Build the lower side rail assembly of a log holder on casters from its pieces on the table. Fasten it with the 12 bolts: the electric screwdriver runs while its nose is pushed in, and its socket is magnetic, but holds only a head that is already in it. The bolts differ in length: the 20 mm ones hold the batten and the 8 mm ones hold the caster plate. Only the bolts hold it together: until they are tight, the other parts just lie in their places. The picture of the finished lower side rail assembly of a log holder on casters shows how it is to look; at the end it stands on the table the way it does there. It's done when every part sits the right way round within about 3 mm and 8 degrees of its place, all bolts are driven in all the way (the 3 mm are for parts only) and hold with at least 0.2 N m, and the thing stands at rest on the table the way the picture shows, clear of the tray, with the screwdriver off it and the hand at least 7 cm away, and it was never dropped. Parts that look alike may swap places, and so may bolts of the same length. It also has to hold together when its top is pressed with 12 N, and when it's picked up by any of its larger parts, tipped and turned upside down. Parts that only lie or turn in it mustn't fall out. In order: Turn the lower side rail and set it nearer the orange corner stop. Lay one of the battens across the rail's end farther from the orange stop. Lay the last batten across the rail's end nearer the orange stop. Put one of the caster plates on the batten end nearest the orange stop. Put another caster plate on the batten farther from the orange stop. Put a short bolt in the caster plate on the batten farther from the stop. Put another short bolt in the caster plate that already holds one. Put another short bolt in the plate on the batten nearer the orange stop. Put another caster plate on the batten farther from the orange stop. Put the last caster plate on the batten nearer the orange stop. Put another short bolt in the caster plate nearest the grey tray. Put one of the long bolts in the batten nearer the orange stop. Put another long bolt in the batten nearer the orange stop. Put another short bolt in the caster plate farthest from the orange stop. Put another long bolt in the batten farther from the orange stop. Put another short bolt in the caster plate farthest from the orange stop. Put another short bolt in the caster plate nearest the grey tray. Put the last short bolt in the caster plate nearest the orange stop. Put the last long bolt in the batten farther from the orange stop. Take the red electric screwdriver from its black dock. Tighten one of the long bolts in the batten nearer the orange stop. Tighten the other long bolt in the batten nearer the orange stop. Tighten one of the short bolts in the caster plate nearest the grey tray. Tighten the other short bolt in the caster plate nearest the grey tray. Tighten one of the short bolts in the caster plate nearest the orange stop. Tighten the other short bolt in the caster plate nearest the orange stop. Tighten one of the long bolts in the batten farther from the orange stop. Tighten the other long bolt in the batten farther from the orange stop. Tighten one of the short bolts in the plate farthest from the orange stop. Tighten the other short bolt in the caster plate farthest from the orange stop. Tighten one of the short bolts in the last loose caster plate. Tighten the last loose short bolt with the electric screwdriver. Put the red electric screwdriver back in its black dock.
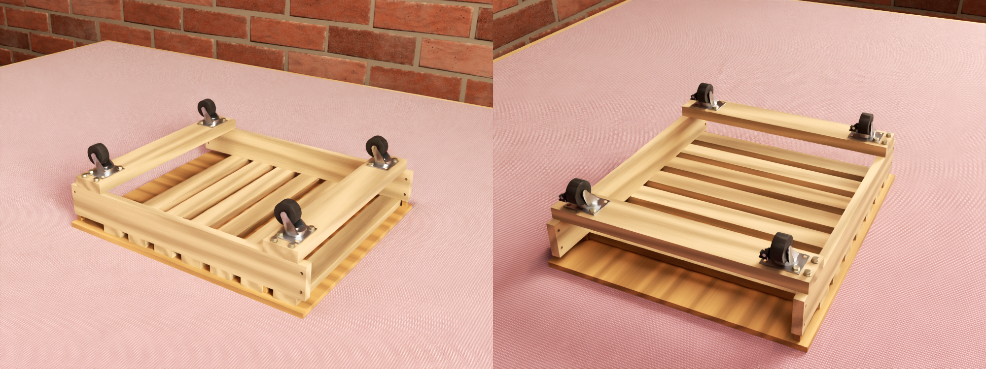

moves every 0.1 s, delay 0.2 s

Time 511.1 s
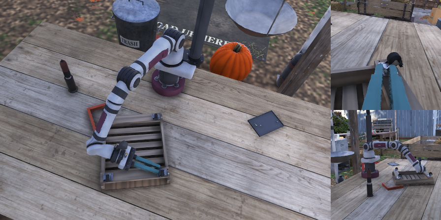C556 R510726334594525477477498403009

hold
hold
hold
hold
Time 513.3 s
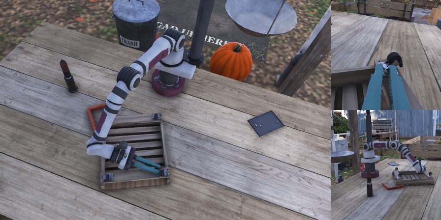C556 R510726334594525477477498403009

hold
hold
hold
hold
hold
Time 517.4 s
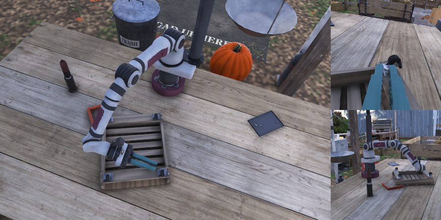C556 R507722336594526478478496402009

R528493522489481502500
R535497523487478503500
R541502522486476503500
R544505521485474503500
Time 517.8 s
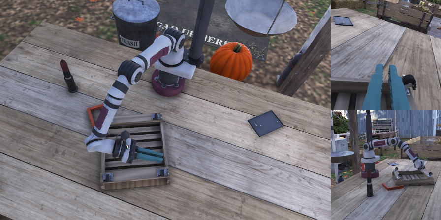C556 R514718344596526495499483401009

R546507521485473503500
R548508521484472502500
R548507521483472501500
R548506522483471501505
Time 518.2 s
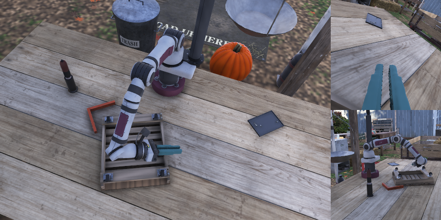C556 R533720354592533523535463414009

R548506523483470501500
R547506522483470501500
R547506521483470500497
R547507519482470500500
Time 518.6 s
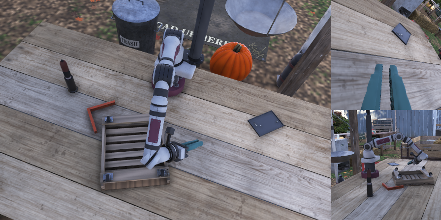C556 R554723364575543550566446448014

R547507518482471499500
R547507519482471499500
R547508519482471498500
R546507518482471498500
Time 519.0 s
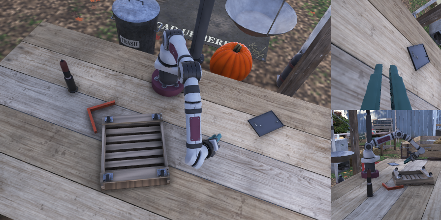C556 R574726373549558565578438497011

R545507517482471498500
R547507517481472497500
R547507517480472497500
R547506517480472497500
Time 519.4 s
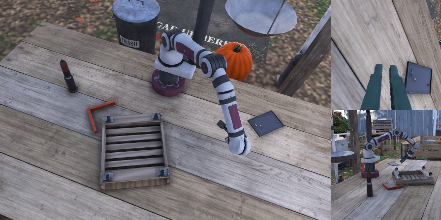C556 R593729382521575563566442547011

R547506516480472496500
R547506516480472496500
R548507516480472495500
R549507516480472494500
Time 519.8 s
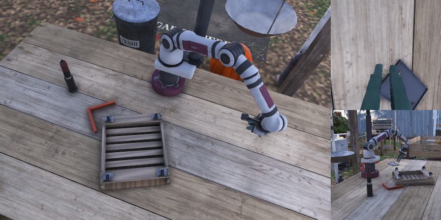C556 R613732390502590544535459584011

R549506515480473494500
R548505514480474494500
R542503512482477494500
R535502511485481495500
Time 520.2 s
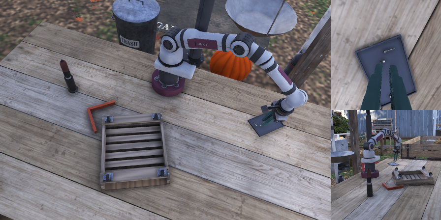C556 R633734398496599515493485599011

R526501509490487496500
R517501506494491497500
R510500503496495498500
hold
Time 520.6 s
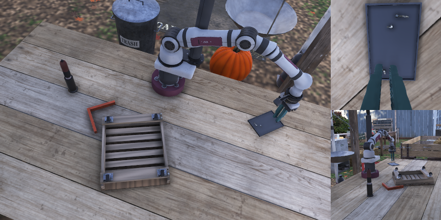C556 R647735403501600493465507594011

hold
hold
hold
hold
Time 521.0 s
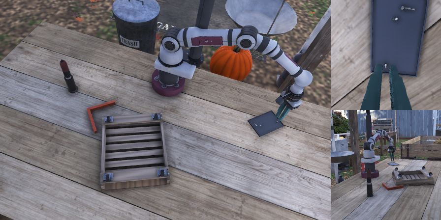C556 R650735404504599490461511592011

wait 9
R500503500500498500500
R500507500500496500500
R500512499500494500500
R500515498500493500500
R500515498500494500500
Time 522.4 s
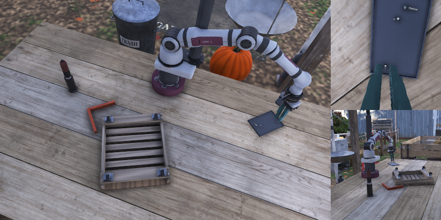C556 R650738404504599490458511590011

R500512498500496500500
R500508498
hold
R501501500
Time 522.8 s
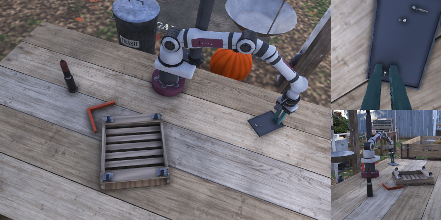C556 R650744403504599490451510586011

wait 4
R500500500500500500489
hold
hold
hold
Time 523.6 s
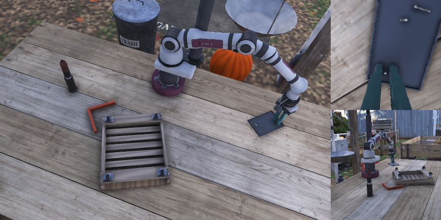C556 R650744403504599490451511586011

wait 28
R500499500
R499496500
R499493500
R500491500
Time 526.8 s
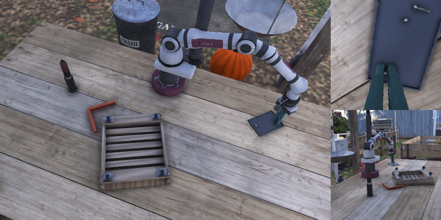C556 R650744403504599490451511586006

R500492500
R499493500
R495494501502502501500
R489496501505506501500
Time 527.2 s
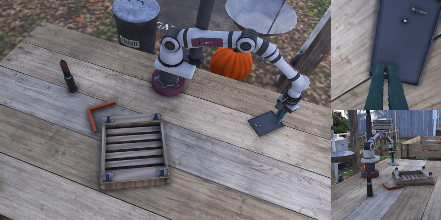C556 R650740403505599490451511586006

R480497502509511503500
R471496503513515504500
R461494504517519506500
R453493505520523507500
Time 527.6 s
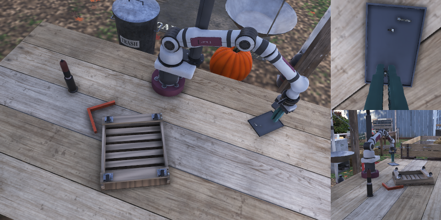C556 R643738403501600499461501592006

R449492505522525508500
R449490505522526508500
R450489506522526508500
R451489506523526508500
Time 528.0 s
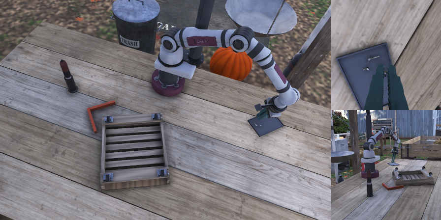C556 R623735404497596529496471596006

R452489506523526508500
R453488506522526508500
R453487506521526507500
R452487505521527507500
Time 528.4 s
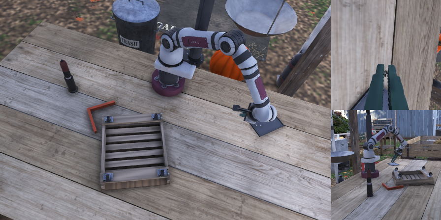C556 R602730406505582558536445575006

R452487504521527507500
R453487503521526506500
R454487502521526506500
R454487501520527506500
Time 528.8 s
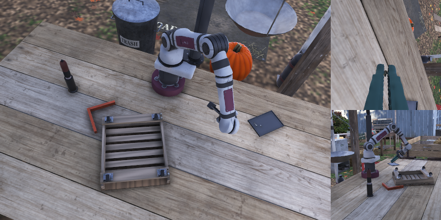C556 R582724407526563573565433535006

R454487502519527506500
R453487503519527506500
R453488503519527506500
R454489503519527505500
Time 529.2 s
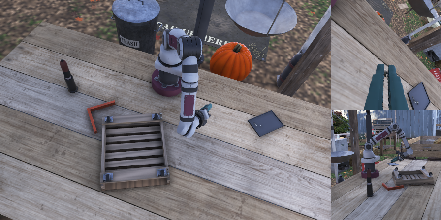C556 R561719407553545572575436485006

R454491502518527504500
R454492502518527504500
R455493503518527504500
R456495503518527503500
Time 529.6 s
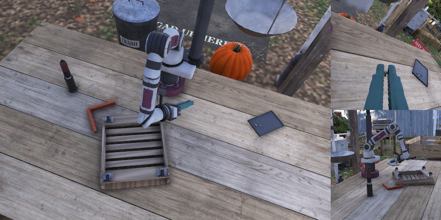C556 R541714406578532554562451439006

R457497502517527501500
R458499501516526500500
R460502499515525500500
R462505495514524501500
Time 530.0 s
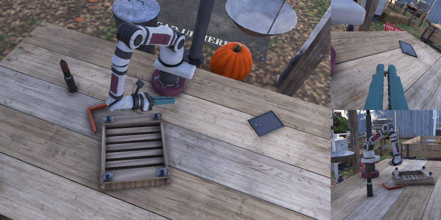C556 R522712407594525524530473409006

R467509491513522501500
R471511487510521501500
R477512487508518501500
R484513488506514501500
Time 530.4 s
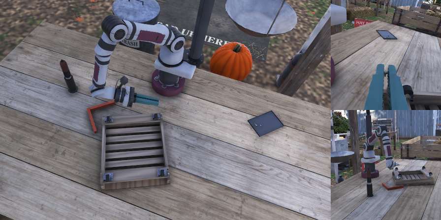C556 R506715403597523495497493400006

R491513490504510501500
R497511493502506501500
R502509495501503501500
R505508497
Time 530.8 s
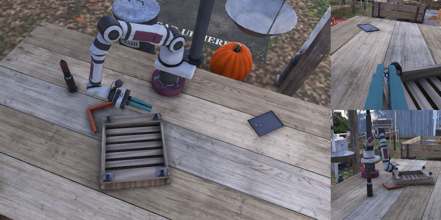C556 R501720398594525479478500402006

R504506498
R503504499
R502502499
hold
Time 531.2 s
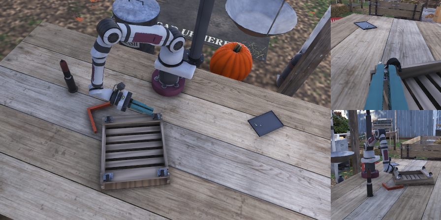C556 R502723397594526477476501403006

hold
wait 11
R500502500
R499503501
R500503500
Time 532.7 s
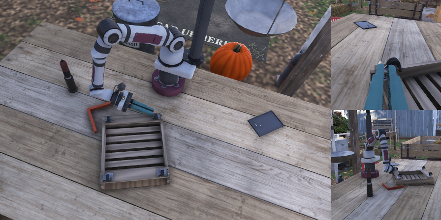C556 R503723397594526477476501403006

R500503499
R501503499
R501502500
R501502500
